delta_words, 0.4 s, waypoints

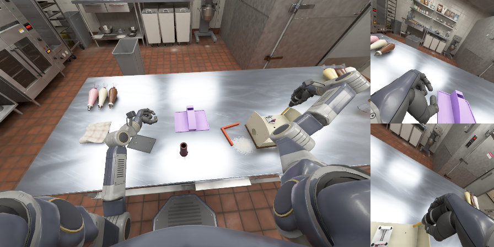R 604 471 502, 1 100 6, 26 -6 96, 27, tips 15 27 124, 24 68 125, 7 69 125, -10 43 56, -22 42 51. L -155 510 427, 75 50 43, 50 0 -87, 3, tips 17 -34 106, 18 -60 108, 6 -43 74, -10 -40 66, -22 -39 59. Base. Camera 674, 0 80 59, 100 0 0

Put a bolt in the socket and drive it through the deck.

R left 2 up 2 tipaway 0 close 15t503530489i498486495m498486494r500500500l500500500 L right 0 tipaway 0 close 1t500500500i500500500m500500501r500500500l500500500 B500500500
